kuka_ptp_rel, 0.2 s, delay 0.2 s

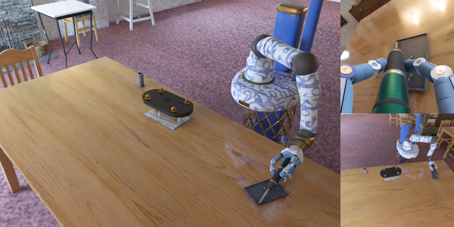R joints -56 76 14 105 -122 83 -38, 431 362 52, 95 4 -31, -25 -52 -82, 22, tips 0 -25 145, 16 9 145, -12 6 146. Torso joints 595. Base. Camera 1382 712 933, -59 -60 -54, -72 70 0

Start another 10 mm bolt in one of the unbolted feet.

PTP_REL {A1 -2.27, A2 -1.00, A3 -2.90, A4 1.29, A5 0.45, A6 -2.40, A7 -13.04}
GRIP(6.4)
SET_torso({t1 -1.0})
